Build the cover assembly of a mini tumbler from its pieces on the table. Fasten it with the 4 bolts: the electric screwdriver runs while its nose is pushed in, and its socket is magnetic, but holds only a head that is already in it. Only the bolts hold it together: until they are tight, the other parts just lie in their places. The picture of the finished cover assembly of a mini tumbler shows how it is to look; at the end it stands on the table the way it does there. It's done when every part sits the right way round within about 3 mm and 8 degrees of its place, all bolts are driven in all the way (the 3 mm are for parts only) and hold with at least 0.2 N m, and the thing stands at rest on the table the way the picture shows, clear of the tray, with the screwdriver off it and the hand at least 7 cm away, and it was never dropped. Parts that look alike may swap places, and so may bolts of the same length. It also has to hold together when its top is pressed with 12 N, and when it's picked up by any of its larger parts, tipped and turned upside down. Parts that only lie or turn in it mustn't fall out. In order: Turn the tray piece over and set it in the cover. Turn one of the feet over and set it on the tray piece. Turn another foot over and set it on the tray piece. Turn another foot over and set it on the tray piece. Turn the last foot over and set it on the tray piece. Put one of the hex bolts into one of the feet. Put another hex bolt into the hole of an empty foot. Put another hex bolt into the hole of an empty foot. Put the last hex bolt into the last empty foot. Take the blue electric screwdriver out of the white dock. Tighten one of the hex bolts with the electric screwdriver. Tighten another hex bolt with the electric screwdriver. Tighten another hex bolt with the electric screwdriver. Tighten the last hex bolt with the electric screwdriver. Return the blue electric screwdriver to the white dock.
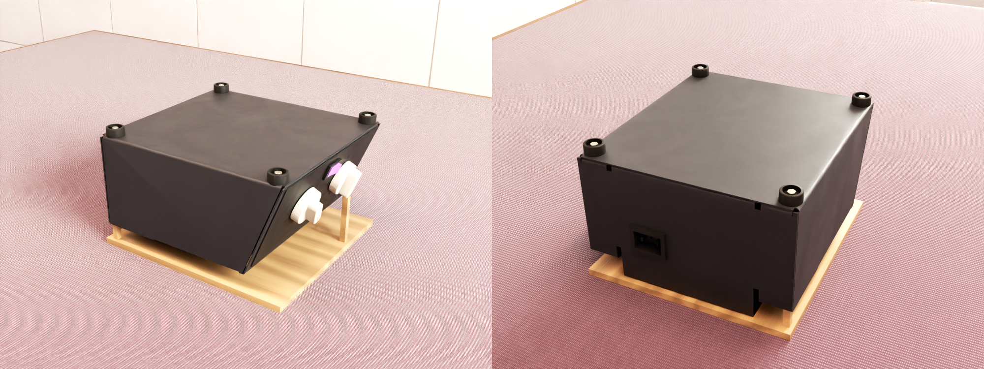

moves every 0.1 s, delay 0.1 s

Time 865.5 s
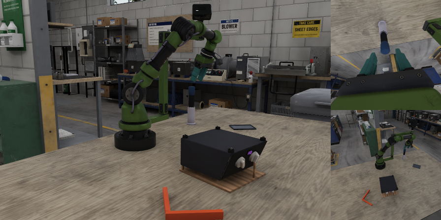C511 R539536619467591524438499421054e518478539

R497509502
hold
hold
hold
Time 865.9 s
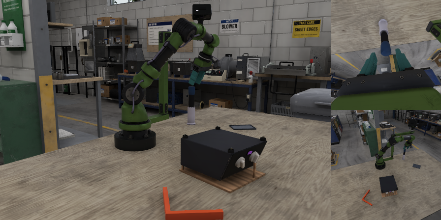C511 R538540621468592524440499420054e519479540

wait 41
R499504501
R495517505e509507498
R490530509e515513498
R489530509e515513499
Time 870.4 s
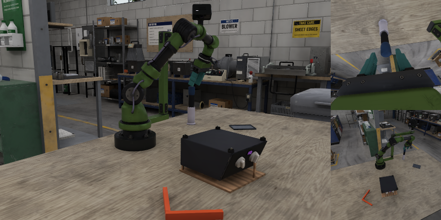C511 R537543622467592524440499420054e520480540

R492518506
R496506503
hold
hold
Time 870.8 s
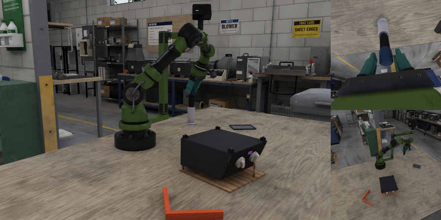C511 R534552625467592524440499420054e524484540

hold
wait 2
R501500500501500500460
R500500500501500500460
R500500500500500500460
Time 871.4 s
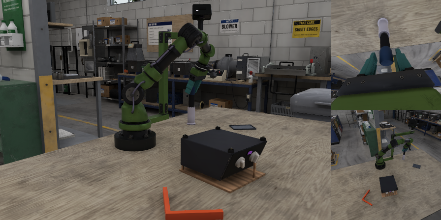C511 R534551625468591525440500420054e524484540

hold
hold
R500500500500500500460
hold
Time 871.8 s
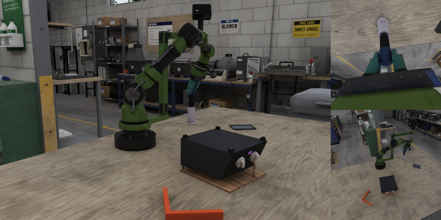C511 R534551625468591524440500420034e524484540

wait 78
R500500500
R500496500
R500491500
R500481500
R500473500
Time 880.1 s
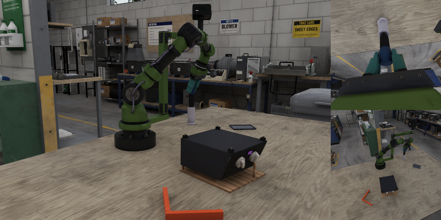C511 R534550624468591524440500420034e524483540

R500466500
R500462500
R502461499
R506464497
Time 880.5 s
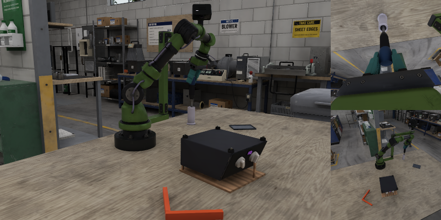C511 R534536624468591524440500420034e520480540

R515471489
R524477481
R529482476500502500500
R527485474500505500500
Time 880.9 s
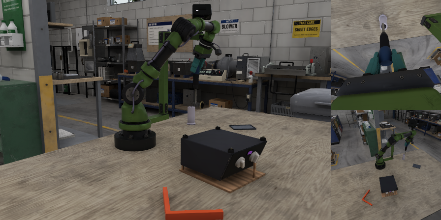C511 R540523620468591524440500420034e518479540

R522489472500510500500
R516491470500513500500
R512493470500516500500e485491476
R511493470500518500500
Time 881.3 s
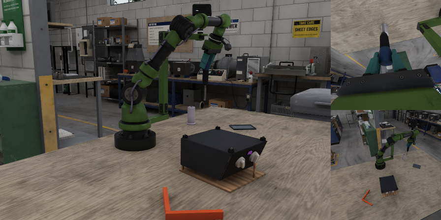C511 R549518608471591529430500429034e515477533

R510493470500519500500
R510493470499519500500
R510494469499519500500
R510494468500518500500
